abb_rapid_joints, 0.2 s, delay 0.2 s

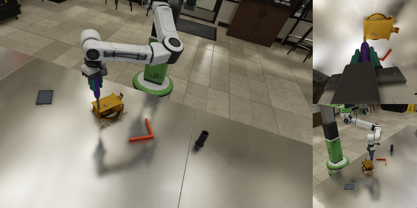R joints -36 74 85 94 -73 -98 56, 797 -99 242, -2 4 -100, -92 38 3, 30. Torso joints 505. Base. Camera 1430 282 846, -73 -10 -68, -29 94 17
MoveAbsJ [-36.0,73.9,85.4,93.5,-73.5,-98.0,56.4], vmax, fine, tool0;
g_MoveTo 29.6;
Set_torso [505.0];
Set_base [0.0,0.0,0.0];

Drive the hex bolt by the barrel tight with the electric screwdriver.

MoveAbsJ [-36.0,73.7,85.6,93.5,-73.2,-97.9,56.3], vmax, fine, tool0;
g_MoveTo 0.4;
